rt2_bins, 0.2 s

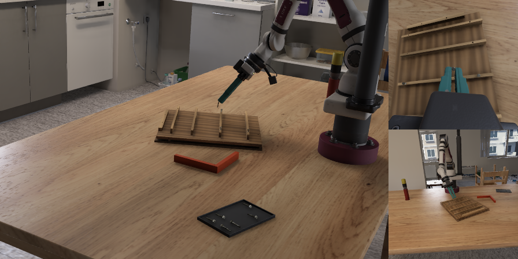R 412 13 92, 49 37 -79, 27 -93 -26, 6. Camera -309 1556 567, 44 -84 -32, -87 -49 6

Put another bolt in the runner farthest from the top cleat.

0 108 100 125 109 129 127 245
